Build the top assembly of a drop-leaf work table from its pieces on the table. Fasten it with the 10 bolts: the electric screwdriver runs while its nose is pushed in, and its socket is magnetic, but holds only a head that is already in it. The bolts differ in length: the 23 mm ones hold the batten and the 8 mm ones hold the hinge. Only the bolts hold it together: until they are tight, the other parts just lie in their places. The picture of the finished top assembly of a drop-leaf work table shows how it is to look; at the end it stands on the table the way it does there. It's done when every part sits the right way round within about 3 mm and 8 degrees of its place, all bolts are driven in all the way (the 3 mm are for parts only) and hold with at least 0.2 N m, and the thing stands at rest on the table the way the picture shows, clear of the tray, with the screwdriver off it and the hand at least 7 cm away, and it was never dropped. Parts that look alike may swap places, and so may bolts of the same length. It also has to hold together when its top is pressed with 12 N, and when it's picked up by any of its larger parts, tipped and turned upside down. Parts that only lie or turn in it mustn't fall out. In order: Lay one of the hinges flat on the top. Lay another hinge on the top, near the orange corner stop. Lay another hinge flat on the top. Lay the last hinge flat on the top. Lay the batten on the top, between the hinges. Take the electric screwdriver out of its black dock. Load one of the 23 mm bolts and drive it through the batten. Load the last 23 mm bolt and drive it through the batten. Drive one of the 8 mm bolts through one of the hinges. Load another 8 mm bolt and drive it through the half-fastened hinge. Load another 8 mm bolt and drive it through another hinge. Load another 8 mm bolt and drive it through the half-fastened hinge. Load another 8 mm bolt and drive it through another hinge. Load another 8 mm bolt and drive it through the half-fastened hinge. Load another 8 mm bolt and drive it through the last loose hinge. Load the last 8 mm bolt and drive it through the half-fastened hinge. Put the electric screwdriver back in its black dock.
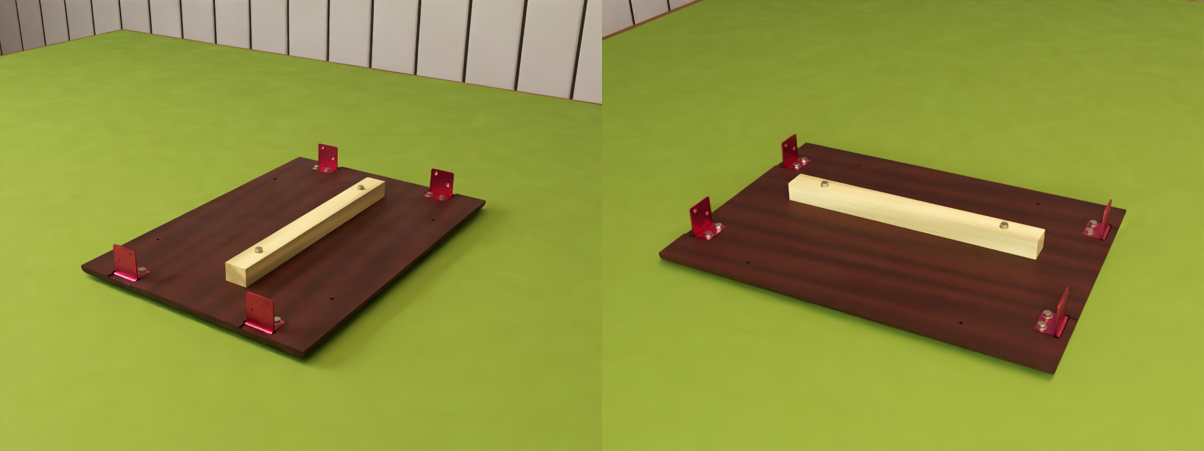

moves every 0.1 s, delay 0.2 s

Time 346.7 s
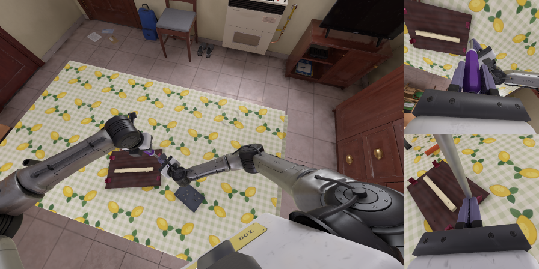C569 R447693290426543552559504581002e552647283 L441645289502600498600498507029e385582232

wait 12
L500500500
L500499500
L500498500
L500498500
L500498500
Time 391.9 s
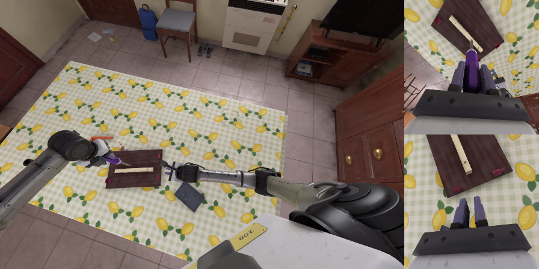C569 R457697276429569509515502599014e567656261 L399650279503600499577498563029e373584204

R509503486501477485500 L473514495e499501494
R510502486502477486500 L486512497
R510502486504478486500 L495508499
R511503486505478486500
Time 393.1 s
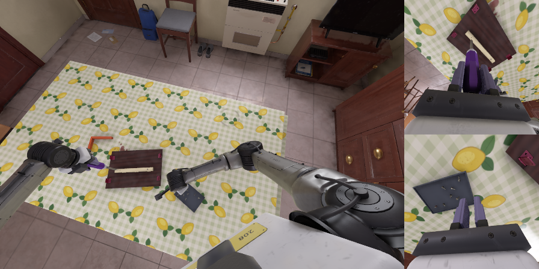C569 R468699258491599489426501567014e549645285 L381658275503600499577498563029e372585198

R509503491513479494500
R507506493513479494500
R504509497512481495500
R501512498510484497503
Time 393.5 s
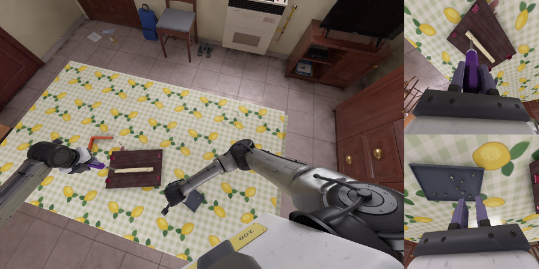C569 R471700253503600508408500539019e542643285 L381658275503600499577498563029e372585198

R500513500507489499504
R500511500504494499500
R501507501502497499500
R500503500
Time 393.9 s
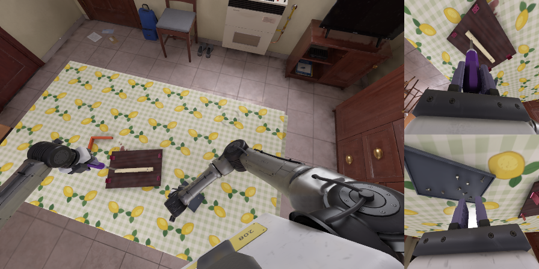C569 R471705251504597524401500516018e536642284 L381658275503600499577498563029e372585198

hold
hold
hold
hold
hold
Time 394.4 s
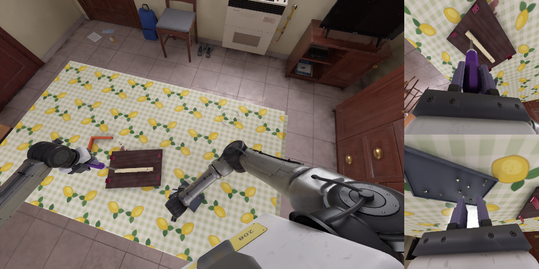C569 R471706251505596526401501513022e536642283 L381658275503600499577498563029e372585198

hold
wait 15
L500500500
L500502500
L500505501
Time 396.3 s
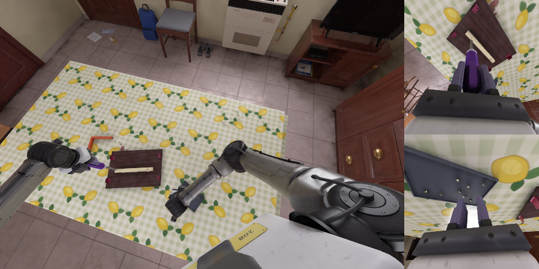C569 R471706251505596526401501513022e536642283 L381658275503600499577498563029e372585198

L499507500
L499507500
L499505500
L500503500
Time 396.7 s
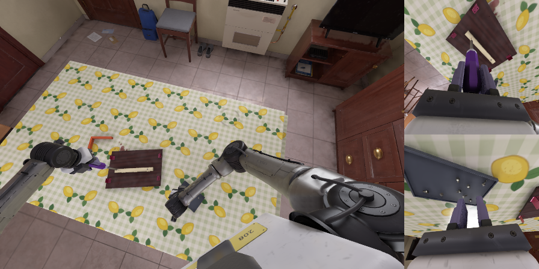C569 R471706251505596526401501513022e536642283 L381660275503600499577498563029e373586199

L499501500
L499501500
L500501500
L500501500
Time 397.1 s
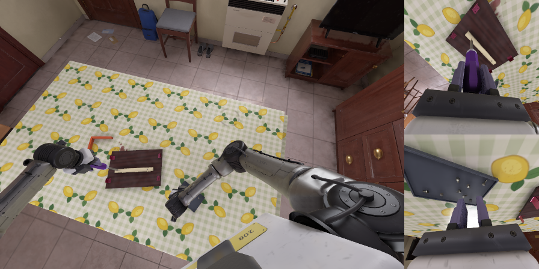C569 R471706251505596526401501513022e536642283 L381662275503600499577498563029e373587199

L500501500
hold
L500501500
L500501500
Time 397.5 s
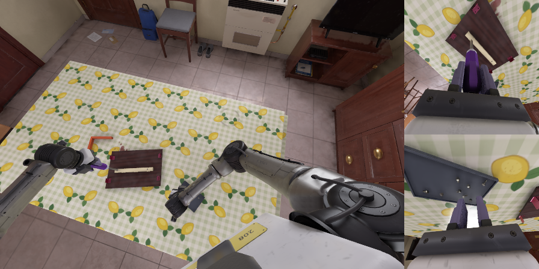C569 R471706251505596526401501513022e536642283 L381663275503600499577498563029e373587199

L500501500
hold
L500500500
L500500500
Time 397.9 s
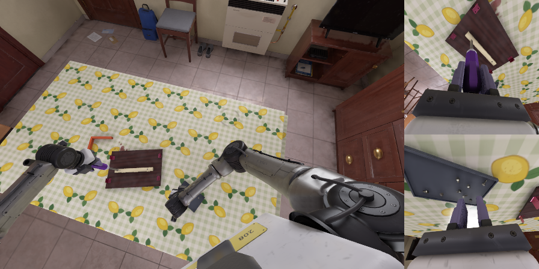C569 R471706251505596526401501513022e536642283 L381664275503600499577498563029e373588199

hold
hold
hold
hold
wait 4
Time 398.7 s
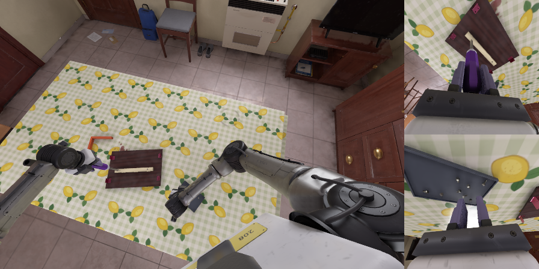C569 R471706251505596526401501513022e536642283 L381664275503600499577498563029e373588199

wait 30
R499501500500499500487 L500500501
R499503500500498500500 L500503501
R499505500500496500500 L500505500
R499508500500493500500 L500507499
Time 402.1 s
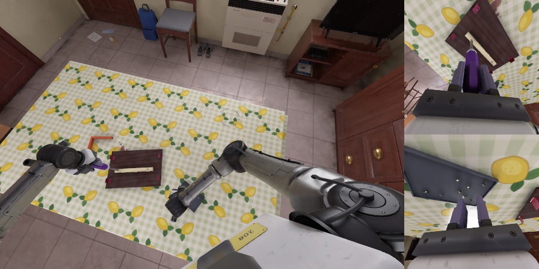C569 R471707251504596526401501512022e536642283 L381664275503600499577498563029e373588199

R499509500500492500500 L499507499
R499509499500493501500 L499505500
R499507499500494501500 L500503500
R500505500500496500500 L500504500
